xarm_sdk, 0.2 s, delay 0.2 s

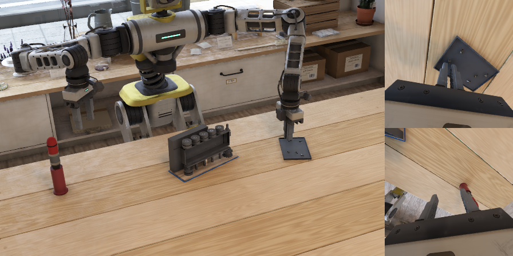R 362 -416 1001, 0 1 -100, 64 -77 0, 54. L 454 291 788, 0 0 -100, 100 -8 0, 8. Base. Camera 1830 -756 1752, -79 38 -47, 45 89 -4
right.set_servo_cartesian([362.4, -415.9, 1001.0, -179.7, -0.3, 40.0])
right.set_gripper_position(417)
left.set_servo_cartesian([454.4, 290.5, 788.2, 180.0, 0.2, 85.7])
left.set_gripper_position(60)
base.move(0.0, 0.0, 0.0)

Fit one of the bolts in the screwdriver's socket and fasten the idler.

right.set_servo_cartesian([345.1, -504.6, 991.5, -180.1, -0.1, 26.5])
left.set_servo_cartesian([454.4, 290.5, 788.2, 180.0, 0.2, 85.6])
left.set_gripper_position(69)
base.move(-0.1, 0.0, 0.0)
